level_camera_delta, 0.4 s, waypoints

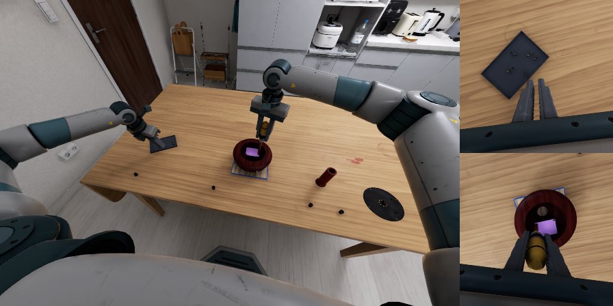R 141 471 470, -1 100 -1, -85 0 53, 29. L -362 604 537, 14 96 23, 95 -6 -31, 10. Base. Camera 1427, 0 78 63, 100 0 0

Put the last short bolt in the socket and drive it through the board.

R500499500500500500490 L484505507501490507501 B500500500
